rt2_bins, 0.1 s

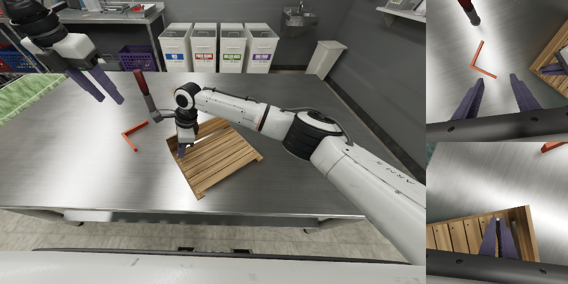R 464 141 36, -7 25 -97, 96 27 0, 6. L 514 329 255, 20 -4 -98, -17 -98 1, 56. Base. Head 2 51. Camera 146 2 506, 63 2 -78, 3 -100 0

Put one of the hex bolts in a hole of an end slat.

0 129 127 128 128 128 128 255 128 128 128 128 128 128 143 128 128 128 128 128
